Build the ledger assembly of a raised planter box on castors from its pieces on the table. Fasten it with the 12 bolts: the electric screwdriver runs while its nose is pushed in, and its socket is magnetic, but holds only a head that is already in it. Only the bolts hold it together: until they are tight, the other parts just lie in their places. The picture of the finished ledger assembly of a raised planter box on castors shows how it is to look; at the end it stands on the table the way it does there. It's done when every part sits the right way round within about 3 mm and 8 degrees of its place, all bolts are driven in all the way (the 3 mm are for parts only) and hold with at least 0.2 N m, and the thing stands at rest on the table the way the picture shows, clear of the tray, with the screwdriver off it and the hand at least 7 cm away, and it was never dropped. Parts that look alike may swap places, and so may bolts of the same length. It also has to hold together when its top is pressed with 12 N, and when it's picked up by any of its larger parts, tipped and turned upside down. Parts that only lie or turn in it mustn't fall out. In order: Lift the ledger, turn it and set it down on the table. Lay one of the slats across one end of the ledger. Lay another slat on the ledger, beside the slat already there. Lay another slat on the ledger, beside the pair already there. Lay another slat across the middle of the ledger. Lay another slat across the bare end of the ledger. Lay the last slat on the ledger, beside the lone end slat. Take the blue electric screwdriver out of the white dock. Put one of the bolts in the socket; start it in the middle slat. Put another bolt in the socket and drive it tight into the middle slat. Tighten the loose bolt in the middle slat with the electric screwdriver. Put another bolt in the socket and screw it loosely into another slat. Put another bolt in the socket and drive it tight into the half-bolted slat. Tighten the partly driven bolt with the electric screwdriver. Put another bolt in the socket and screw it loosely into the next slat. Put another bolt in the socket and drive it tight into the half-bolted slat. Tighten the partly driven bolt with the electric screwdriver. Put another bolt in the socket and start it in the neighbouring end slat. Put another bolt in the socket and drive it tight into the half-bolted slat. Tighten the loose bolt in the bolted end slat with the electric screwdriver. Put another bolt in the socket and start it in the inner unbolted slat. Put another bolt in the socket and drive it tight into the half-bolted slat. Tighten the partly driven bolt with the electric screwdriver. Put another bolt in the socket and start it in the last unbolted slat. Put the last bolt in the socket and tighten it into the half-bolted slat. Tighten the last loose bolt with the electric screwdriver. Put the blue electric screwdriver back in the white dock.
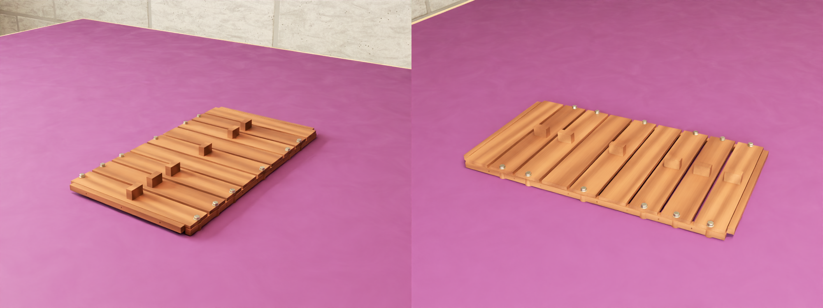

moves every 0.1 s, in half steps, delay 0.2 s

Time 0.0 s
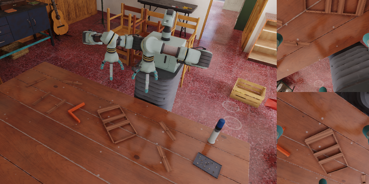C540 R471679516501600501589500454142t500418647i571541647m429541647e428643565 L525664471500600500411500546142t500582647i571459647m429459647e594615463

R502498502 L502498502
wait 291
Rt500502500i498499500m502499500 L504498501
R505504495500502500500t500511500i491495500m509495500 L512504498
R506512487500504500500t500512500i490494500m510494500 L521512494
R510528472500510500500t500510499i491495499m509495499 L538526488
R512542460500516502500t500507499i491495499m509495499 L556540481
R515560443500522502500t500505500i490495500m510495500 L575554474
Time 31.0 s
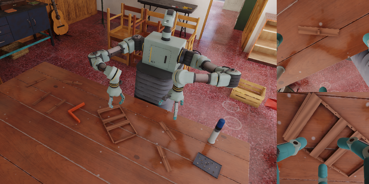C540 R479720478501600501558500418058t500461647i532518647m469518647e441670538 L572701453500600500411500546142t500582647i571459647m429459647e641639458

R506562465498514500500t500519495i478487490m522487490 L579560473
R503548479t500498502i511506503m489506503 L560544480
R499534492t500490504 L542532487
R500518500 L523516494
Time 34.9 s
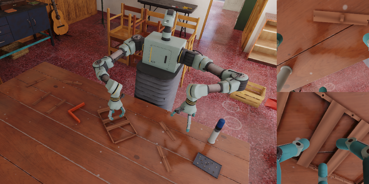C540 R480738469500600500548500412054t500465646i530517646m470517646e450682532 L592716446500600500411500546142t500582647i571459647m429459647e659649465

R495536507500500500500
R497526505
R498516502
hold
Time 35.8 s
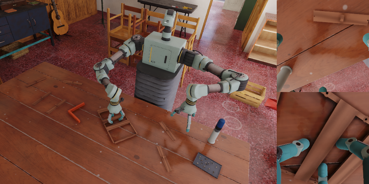C540 R480747470500600501547500412054t500465646i530517646m470517646e450688534 L592716446500600500411500546142t500582647i571459647m429459647e659649465

Rt500505500i496498500m504498500
Rt500505500i496498500m504498500
Rt500499500i496497500m504497500
Rt500499500i501500500m504497500
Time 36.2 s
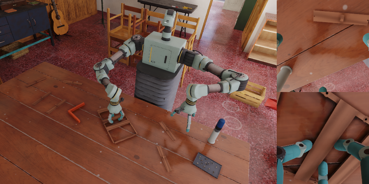C540 R480747470500600501547500412044t500471647i526515646m474515647e450688534 L592716446500600500411500546142t500582647i571459647m429459647e659649465

Rm504497500
Rm504497500
Rm504497500
Rm505497500
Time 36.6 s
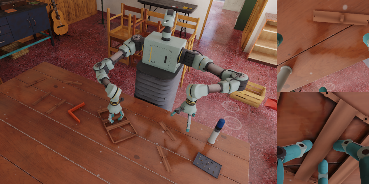C540 R480747470500600501547500412040t500470647i525515647m478513647e450688534 L592716446500600500411500546142t500582647i571459647m429459647e659649465

Rm505497500
Rm505496500
Rm505496500
Rm505495499
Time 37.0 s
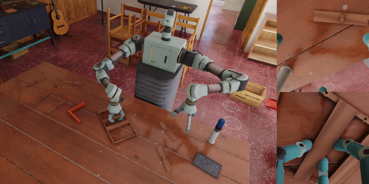C540 R480747470500600501547500412037t500470647i526515647m483511647e450688534 L592716446500600500411500546142t500582647i571459647m429459647e659649465

Rm506495499
Rm505495499
Rt500505499i496497499m504496498
Rt500506498i495497498m503496497
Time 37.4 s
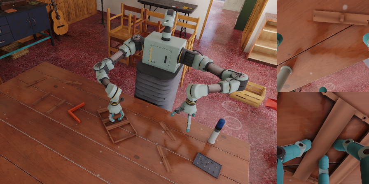C540 R480747470500600501547500412034t500469647i526515647m488509647e450688534 L592716446500600500411500546142t500582647i571459647m429459647e659649465

Rm503496497
Rt500505499i497498499
hold
hold
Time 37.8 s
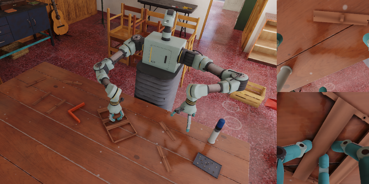C540 R479747470500600501547500412027t500471646i522512645m492507646e450688534 L592716446500600500411500546142t500582647i571459647m429459647e659649465

hold
hold
hold
hold
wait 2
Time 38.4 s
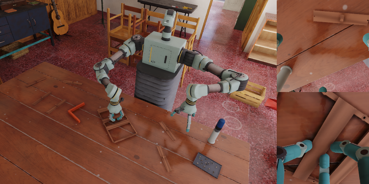C540 R480747470500600501547500412025t500472647i520512645m493507645e450688533 L592716446500600500411500546142t500582647i571459647m429459647e659649465

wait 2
R500496502
R500488502
R500478502
R498468502
R498458502500498500500
R496452503500494500500t500503499i499500500
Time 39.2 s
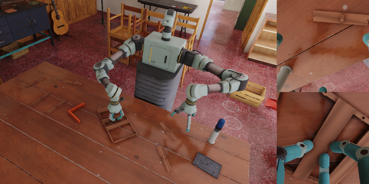C540 R480745470500600501547500412025t500472647i520512645m493507645e450687533 L592716446500600500411500546142t500582647i571459647m429459647e659649465

R497454505500488500500m502497499
R490462504500478500500
R488476504500468500500
R482486503500458500500
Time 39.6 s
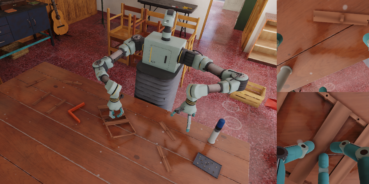C540 R479738470500600501550501413023t500474646i520511645m492506645e449682533 L592716446500600500411500546142t500582647i571459647m429459647e659649465

R482494503500452500500
R480496501500450500500
R482496501500450500500
R480498503500450500500
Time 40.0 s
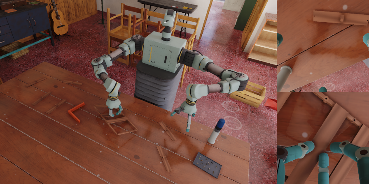C540 R477736470500600501568501426022t500474646i519511645m493506645e447679533 L592716446500600500411500546142t500582647i571459647m429459647e659649465

R480496503500450500500
R480496503500448500500
R480496503500448498500
R480498503500448498500
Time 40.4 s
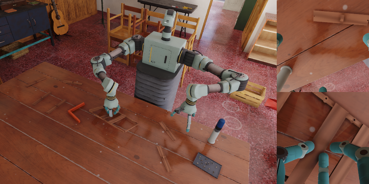C540 R474736470500600501587500450022t500474646i519511645m493506645e446676534 L592716446500600500411500546142t500582647i571459647m429459647e659649465

R480498503498450500500
R482498503498450500500
R482498503498450500500
R482498503500450500500
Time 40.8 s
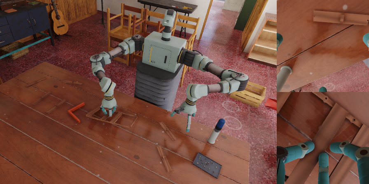C540 R470736470501600501598500479022t500474646i519511645m493505645e444673535 L592716446500600500411500546142t500582647i571459647m429459647e659649465

R480496503500450500500
R480496503500450500500
R480496503500448500500
R482498503500448500500
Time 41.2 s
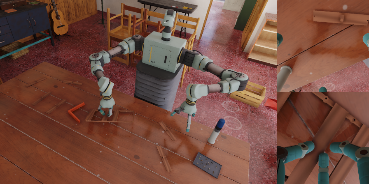C540 R467736470500600500600500509022t500474646i519511645m493505645e443671536 L592716446500600500411500546142t500582647i571459647m429459647e659649465

R482498503500448500500
R482496503500450500500
R480496503500450500500
R480496503500450500500
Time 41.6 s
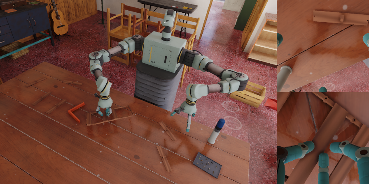C540 R464736470500600500592500539022t500474646i519511645m493505645e442669537 L592716446500600500411500546142t500582647i571459647m429459647e659649465

R480498501500450500500
R482500503500452500500
R484506503498458500500
R488516504498468500500
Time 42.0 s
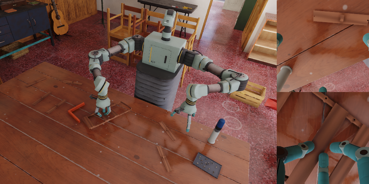C540 R461736470501600500576499564022t500474646i519511645m493505645e442667537 L592716446500600500411500546142t500582647i571459647m429459647e659649465

R492528503500478500500
R494534503500488500500
R498536502
R498532502
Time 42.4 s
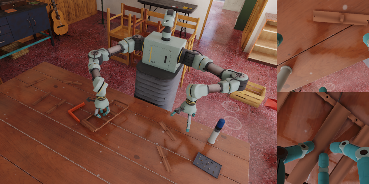C540 R458738470500600500561500579022t500474646i519511645m493506645e441668538 L592716446500600500411500546142t500582647i571459647m429459647e659649465

R500524502
R498514502
hold
hold
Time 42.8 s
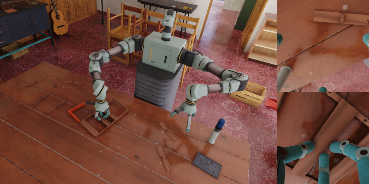C540 R458744469500600500559500581022t500475646i519511645m493507646e442671537 L592716446500600500411500546142t500582647i571459647m429459647e659649465

hold
hold
hold
hold
hold
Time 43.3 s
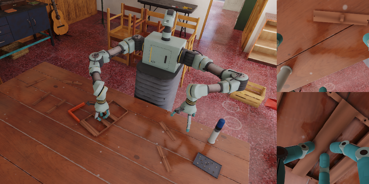C540 R458745469500600500559500581023t500475645i519512645m493508646e442672537 L592716446500600500411500546142t500582647i571459647m429459647e659649465

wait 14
R499500506500498498500
R498500511500494498500
R494500515502490500500
R493502519502488500500
R491502518502490500500
R492504515500492500500
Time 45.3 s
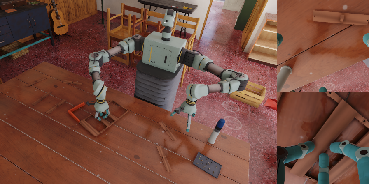C540 R458745471500600500556500583022t500475646i519512645m493505645e441672538 L592716446500600500411500546142t500582647i571459647m429459647e659649465

R494506511
R495508509
hold
hold
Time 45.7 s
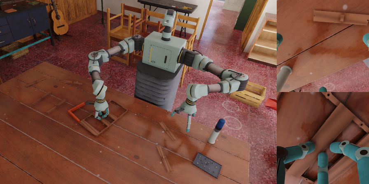C540 R457746472500600499552500585020t500476645i519512645m493504645e440671540 L592716446500600500411500546142t500582647i571459647m429459647e659649465

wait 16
R495504509
R496502511502498500500
R492500515502496500500
R493502517502494498500
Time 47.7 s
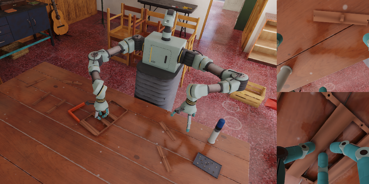C540 R457746472500600499552501586020t500476645i519512645m493504645e440672540 L592716446500600500411500546142t500582647i571459647m429459647e659649465

R491502518502494498500
R494504515
R496506511500496500500
R497508507
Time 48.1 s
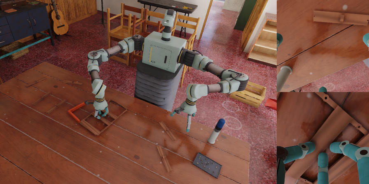C540 R455746474501600500549500587020t500476645i519512645m493504645e439671542 L592716446500600500411500546142t500582647i571459647m429459647e659649465

hold
hold
R499506504500500500500
hold
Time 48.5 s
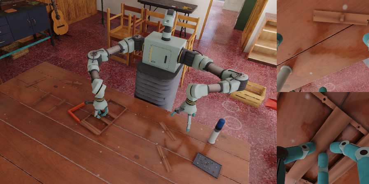C540 R455746475500600500548500588019t500477644i519512645m494504645e438671542 L592716446500600500411500546142t500582647i571459647m429459647e659649465

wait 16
R499504504
R495502507
R491502510
R490504512
R491506510
